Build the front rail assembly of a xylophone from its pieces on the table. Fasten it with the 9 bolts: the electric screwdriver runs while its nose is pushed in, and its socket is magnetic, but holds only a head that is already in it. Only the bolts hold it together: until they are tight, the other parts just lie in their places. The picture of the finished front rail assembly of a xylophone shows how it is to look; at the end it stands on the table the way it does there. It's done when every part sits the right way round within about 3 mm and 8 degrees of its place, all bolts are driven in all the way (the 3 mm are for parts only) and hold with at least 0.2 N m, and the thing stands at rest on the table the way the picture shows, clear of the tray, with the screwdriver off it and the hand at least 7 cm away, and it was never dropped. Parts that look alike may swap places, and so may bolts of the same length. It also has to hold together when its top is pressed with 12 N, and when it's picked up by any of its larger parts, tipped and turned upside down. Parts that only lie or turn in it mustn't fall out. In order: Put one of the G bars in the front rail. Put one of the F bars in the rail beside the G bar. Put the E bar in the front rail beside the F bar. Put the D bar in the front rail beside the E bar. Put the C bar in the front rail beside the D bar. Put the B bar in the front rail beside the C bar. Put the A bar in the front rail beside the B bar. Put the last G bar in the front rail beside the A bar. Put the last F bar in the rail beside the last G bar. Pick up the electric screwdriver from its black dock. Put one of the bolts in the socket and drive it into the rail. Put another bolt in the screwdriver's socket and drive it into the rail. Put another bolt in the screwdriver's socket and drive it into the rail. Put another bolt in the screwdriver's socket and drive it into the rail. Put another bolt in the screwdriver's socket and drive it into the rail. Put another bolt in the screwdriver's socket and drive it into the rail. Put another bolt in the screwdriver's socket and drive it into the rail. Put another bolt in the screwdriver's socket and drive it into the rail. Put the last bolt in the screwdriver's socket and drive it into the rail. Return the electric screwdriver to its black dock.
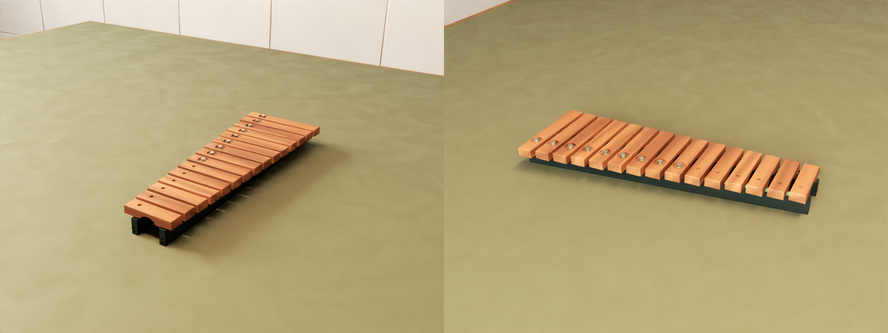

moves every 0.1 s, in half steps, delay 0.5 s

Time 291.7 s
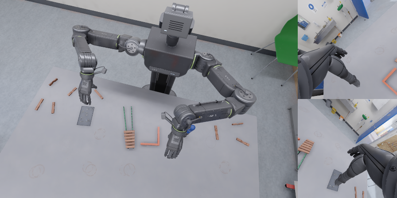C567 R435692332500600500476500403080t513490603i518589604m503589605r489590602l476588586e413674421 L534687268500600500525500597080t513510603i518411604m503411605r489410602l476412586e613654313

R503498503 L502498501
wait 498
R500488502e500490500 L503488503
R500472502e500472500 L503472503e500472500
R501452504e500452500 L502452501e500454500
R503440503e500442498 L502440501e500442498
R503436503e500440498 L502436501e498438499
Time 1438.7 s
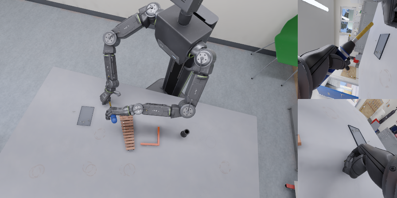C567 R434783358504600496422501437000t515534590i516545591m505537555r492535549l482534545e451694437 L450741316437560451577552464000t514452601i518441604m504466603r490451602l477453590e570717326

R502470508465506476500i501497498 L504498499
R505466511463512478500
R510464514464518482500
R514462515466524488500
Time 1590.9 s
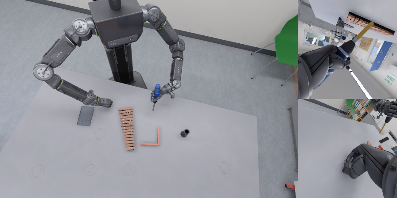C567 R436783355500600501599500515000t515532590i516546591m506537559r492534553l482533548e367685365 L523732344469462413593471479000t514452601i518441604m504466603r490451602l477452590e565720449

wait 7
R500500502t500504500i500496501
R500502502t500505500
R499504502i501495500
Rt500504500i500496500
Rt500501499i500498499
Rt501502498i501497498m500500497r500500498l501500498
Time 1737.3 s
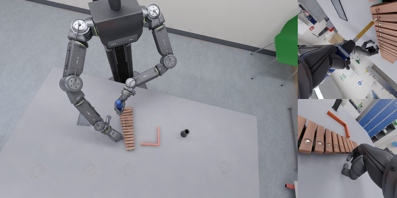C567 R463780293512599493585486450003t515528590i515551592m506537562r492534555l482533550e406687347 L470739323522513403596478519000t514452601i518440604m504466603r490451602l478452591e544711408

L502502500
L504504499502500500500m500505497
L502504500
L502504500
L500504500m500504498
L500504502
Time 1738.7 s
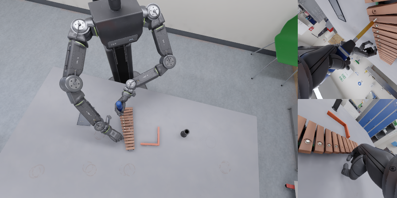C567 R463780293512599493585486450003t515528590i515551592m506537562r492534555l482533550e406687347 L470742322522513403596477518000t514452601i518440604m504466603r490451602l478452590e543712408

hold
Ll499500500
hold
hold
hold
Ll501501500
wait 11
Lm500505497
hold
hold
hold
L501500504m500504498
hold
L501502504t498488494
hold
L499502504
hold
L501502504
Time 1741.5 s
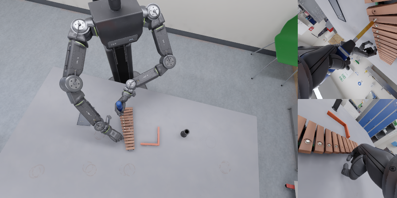C567 R463780293512599493585486450003t515528590i515551592m506537562r492534555l482533550e406687347 L470742322522513403596477518000t514452601i518440604m504467602r490451602l477453590e543712408

L501500504
L501502504
L501502504
hold
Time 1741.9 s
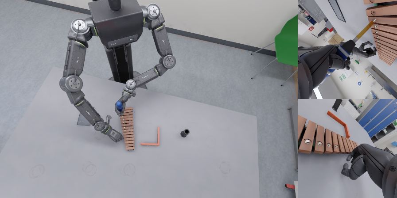C567 R463780293512599493585486450003t515528590i515551592m506537562r492534555l482533550e406687347 L470743322522513403596477518000t514452601i518440604m504466603r490451602l477453590e543713409

L501500504
hold
hold
hold
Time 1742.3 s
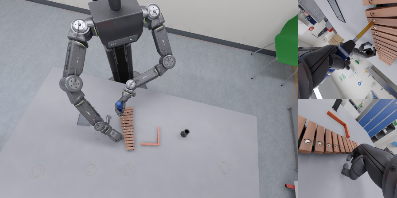C567 R463780293512599493585486450003t515528590i515551592m506537562r492534555l482533550e406687347 L470743323522513403596477519000t514452601i518440604m504466603r490451602l477453590e543713409

hold
hold
Lt499488494
R500498502
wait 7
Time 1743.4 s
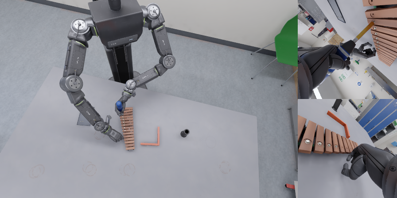C567 R463780292512599493585486450003t515528590i515551592m506537562r492534555l482533550e406687347 L470743323522514403596478518000t514452601i518440604m504467603r490451602l478453590e543713409

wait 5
Ll501501500
hold
hold
Ll501500500
hold
hold
L500494502
L501492504
hold
hold
L500496502
L500500502
L500502502t499488494l499500500
hold
L501500504
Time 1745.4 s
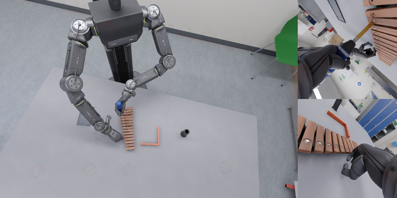C567 R463780292512599493585486450003t515528590i515551592m506537562r492534555l482533550e406687348 L470743323522513403596477518000t514452601i518440604m504466603r490451602l478452590e543713409

Ll500501500
Ll501501500
hold
hold
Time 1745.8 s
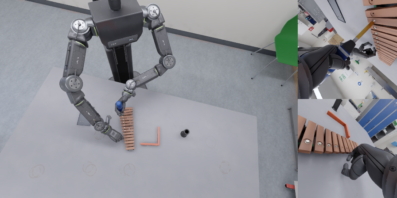C567 R463780292512599493585486450003t515528590i515551592m506536562r492534555l482533550e406687347 L470743323522513403596477519000t514452601i518440604m504466603r490451602l478452590e543713409

hold
L500498502
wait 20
L500500502
L500502502
L501504504
hold
L503504503
hold
hold
L501502504
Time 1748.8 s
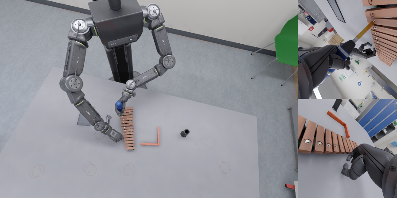C567 R463780292512599493585486450003t515528590i515551592m506537562r492534555l482533550e406687348 L470744323522513403596477518000t514452601i518440604m504467603r490451602l477452590e543713409

L501504504
hold
hold
L500504502
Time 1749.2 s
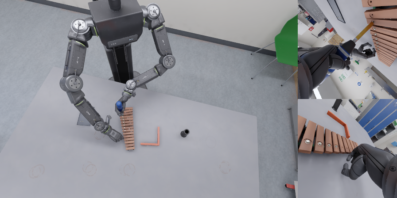C567 R463780293512599493585486450003t515528590i515551592m506537562r492534555l482533550e406687348 L470744323522514403596478518000t514452601i518441604m504467603r490451602l477452590e543714409

hold
hold
hold
L502504501
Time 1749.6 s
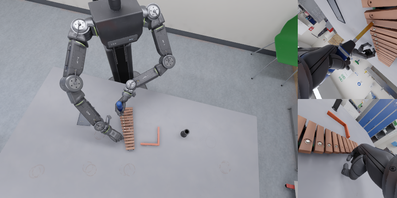C567 R463780293512599493585486450003t515528590i515551592m506537562r492534555l482533550e406687348 L470744323522514403596478518000t514452601i518441604m504467603r490451602l477452590e543714409

hold
hold
L501502504
hold
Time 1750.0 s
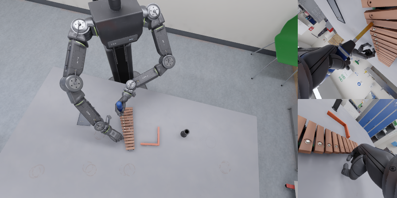C567 R463780293512599493585486450003t515528590i515551592m506537562r492534555l482533550e406687348 L470745323522514403596478518000t514452601i518441604m504467603r490451602l477452590e543714409

hold
L500504502
hold
hold
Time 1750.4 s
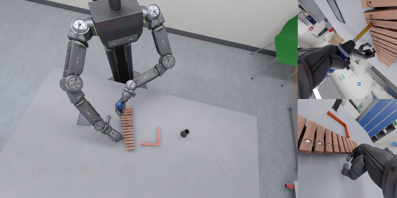C567 R463780293512599493585486450003t515528590i515551592m506537562r492534555l482533550e406687348 L470745323522514403596478518000t514452601i518441604m504467603r490451602l477452590e543714409

hold
L501504504
hold
hold
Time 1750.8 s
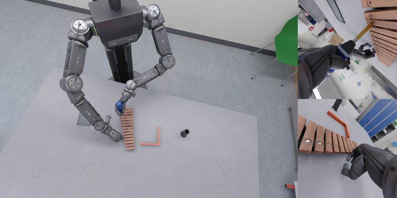C567 R463780293512599493585486450003t515528590i515551592m506537562r492534555l482533550e406687348 L470745323522514403596478518000t514452601i518441604m504467603r490451602l477452590e542714409

hold
hold
hold
L503504503
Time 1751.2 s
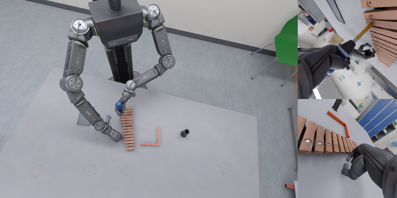C567 R463780293512599493585486450003t515528590i515551592m506537562r492534555l482533550e406687348 L470745323522514403596478518000t514452601i518441604m504467603r490451602l477452590e542714409

hold
hold
L500504502
hold
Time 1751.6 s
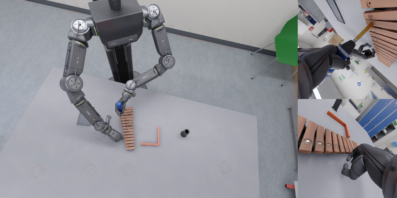C567 R463780293512599493585486450003t515528590i515551592m506537562r492534555l482533550e406687348 L470745323522514403596478518000t514452601i518441604m504467603r490451602l477452590e542714410

hold
L501504504
hold
L503504503
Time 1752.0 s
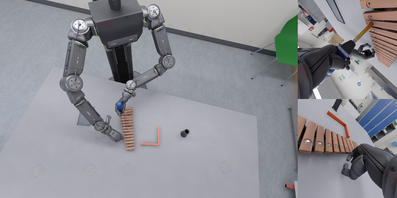C567 R463780293512599493585486450003t515528590i515551592m506537562r492534555l482533550e406687348 L470745323522514403596478518000t514452601i518441604m504467603r490451602l477452590e542714410

L503504503
hold
hold
L500504502
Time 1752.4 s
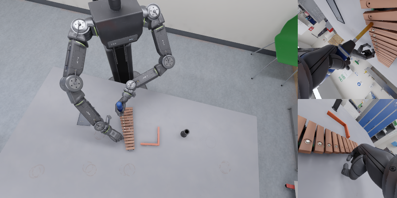C567 R463780293512599493585486450003t515528590i515551592m506537562r492534555l482533550e406687348 L470745323522514403596478518000t514452601i518441604m504467603r490451602l477452590e542714410

Le497500497
hold
hold
Lt500488494m500503499
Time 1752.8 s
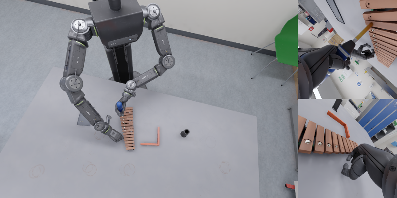C567 R463780293512599493585486450003t515528590i515551592m506537562r492534555l482533550e406687348 L470746323522514403596478518000t514452601i518441604m504467603r490451602l477452590e542714410

hold
Lm500504498
hold
Lt499488494
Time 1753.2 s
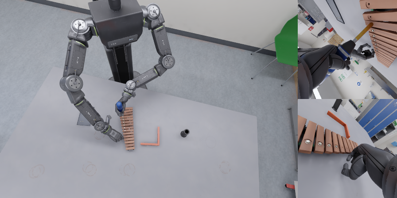C567 R463780293512599493585486450003t515528590i515551592m506537562r492534555l482533550e406687347 L470746323522514403596478519000t514453601i518440604m504466603r490451602l477452590e542714409

L501500504
L501494504
Ll501500500
L502494501
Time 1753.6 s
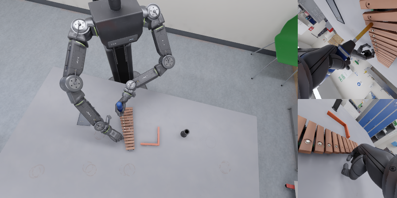C567 R463780293512599493585486450003t515528590i515551592m506536562r492534555l482533550e406687347 L470746323522514403596478518000t514452601i518440604m504466603r490451602l477452590e542714409

Ll501501500
hold
hold
hold
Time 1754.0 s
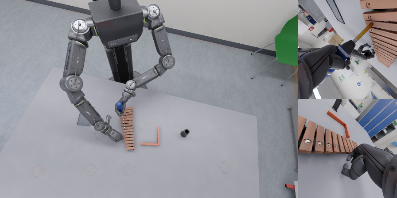C567 R463780293512599493585486450003t515528590i515551592m506537562r492534555l482533550e406687347 L470746323522514403596478518000t514452601i518440604m504466603r490451602l477452590e542714409

hold
hold
hold
hold
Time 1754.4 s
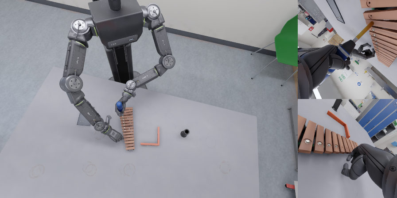C567 R463780292512599493585486450003t515528590i515551592m506537562r492534555l482533550e406687347 L470745323522514403596478518000t514452601i518440604m504466603r490451602l478452591e543714409

hold
hold
hold
hold
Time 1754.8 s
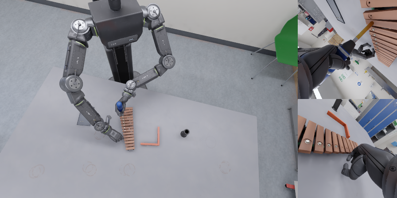C567 R463780292512599493585486450003t515528590i515551592m506537562r492534555l482533550e406687347 L470745323522513403596478518000t515452601i518440604m504466603r490451602l478453591e543714409

hold
hold
hold
hold
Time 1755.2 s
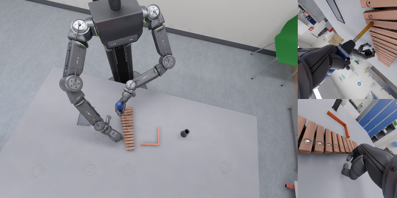C567 R463780292512599493585486450003t515528590i515551592m506537562r492534555l482533550e406687347 L470745323522513403596478518000t515452601i518440604m504466603r490451602l478453591e543714409

hold
hold
hold
hold
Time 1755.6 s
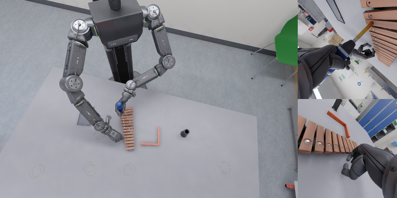C567 R463780292512599493585486450003t515528590i515551592m506537562r492534555l482533550e406687347 L470745323522513403596478518000t515452601i518440604m504466603r490451602l478453591e543714409

hold
Lm500505497
L504500501501500504500
L512500497507500511500l499500500
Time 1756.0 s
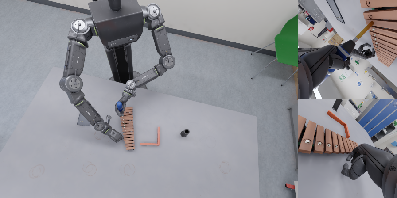C567 R463780292512599493585486450003t515528590i515551592m506537562r492534555l482533550e406687347 L470745323522513403596478518000t515452601i518440604m504466603r490451602l478453591e543714409

L523504492511500520500m500504498
L531506486517500527500
L537510482519500532500l501500500
L538514480522500536500
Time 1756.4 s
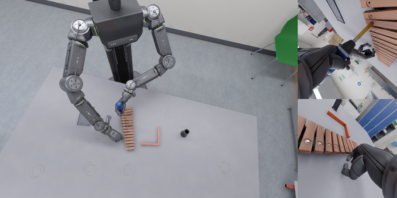C567 R463780292512599493585486450003t515528590i515551592m506537562r492534555l482533550e406687347 L470745323522513403596478518000t515452601i518440604m504466603r490451602l478453591e543714409

L539518482522500538500
L538522480522500538500
L533518483521500534500l500501499
L528512487517500527500
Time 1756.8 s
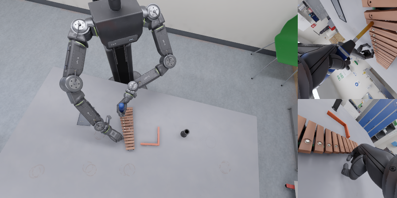C567 R463780292512599493585486450003t515528590i515551592m506537562r492534555l482533550e406687347 L473746321520521404597486517000t515452601i518440604m504466603r490451602l477452591e544714410

L522500490511500520500
L517490494
L512486497
Ll501500500
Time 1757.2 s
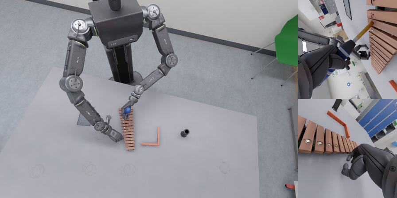C567 R463780292512599493585486450003t515528590i515551592m506537562r492534555l482533550e406687347 L479750318514537408598505517000t515452601i518440604m504466603r490451602l477452591e547715413

hold
hold
hold
hold
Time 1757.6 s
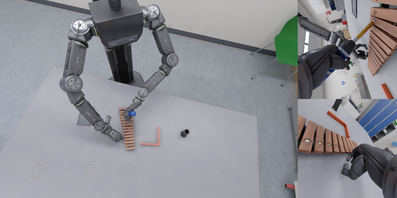C567 R463780292512599493585486450003t515528590i515551592m506537562r492534555l482533550e406687347 L483751315509545411597517518000t515452601i518440604m504466603r490451602l477452590e548714413

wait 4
Lt498488494
hold
hold
hold
Ll499500500
hold
hold
Ll500501500
hold
Ll501501500
hold
hold
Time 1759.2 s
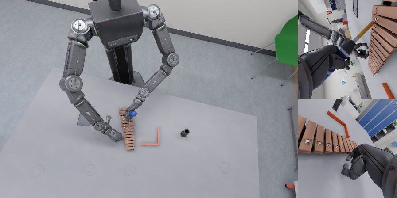C567 R463780292512599493585486450003t515528590i515551592m506537562r492534555l482533550e406687347 L484750315509545411597517518000t514452601i518440604m504466603r490451602l477452590e549713413

hold
hold
hold
Lm500505497
hold
hold
hold
Lm500504498
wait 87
R499492502 L500492502
R492482502 L504476499
R484464502 L508462498
R475446506500502500500 L510452498
R460440514502508501500 L510456498
R435456527503516503500 L506470499
R410478537505524503500 L502484501
R394496546505528505500
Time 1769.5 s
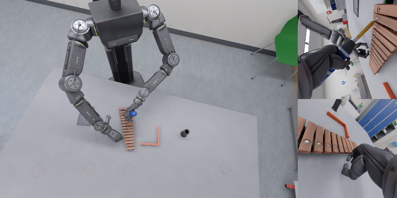C567 R463778292512599493585486450003t515528590i515551592m506537562r492534555l482533550e406686347 L484749314509545411597517518000t514453601i518440604m504467603r490451602l477452590e549713412

R386502548505530505500
R385506550505530505500
R385508552505530505500
R387510552505530505500
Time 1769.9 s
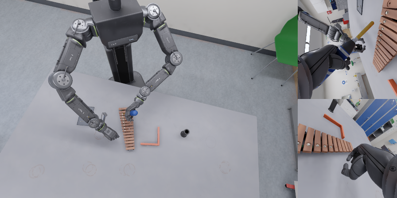C567 R454770294510599493582488444003t515528590i515551592m506537562r492534555l482533550e396677347 L485743313509545411597517518000t514453601i518440604m504467603r490451602l477452590e553707410

R387508552507530504500
R385508550505530505500
R384506548505530505500
R386508548505530505500
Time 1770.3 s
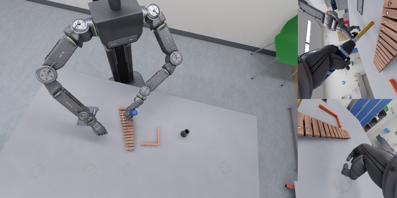C567 R437770301507600494573491432003t515528590i515551592m506537562r492534555l482533550e377676355 L485742313509545411597517518000t514453601i518440604m504467603r490451602l477452590e553707410

R394510546505530505500
R407508540505526505500
R427504531503520503500
R457502519502512501500
